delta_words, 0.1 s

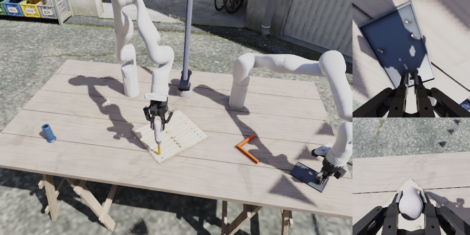R -79 805 818, -7 93 -36, -98 1 22, 35. L 658 988 661, 0 100 0, 89 0 45, 11. Camera 1017, 0 68 73, 100 0 0

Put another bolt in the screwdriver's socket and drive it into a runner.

R down 1 tipaway 0 close 10 L left 1 down 1 tipaway 0 close 5
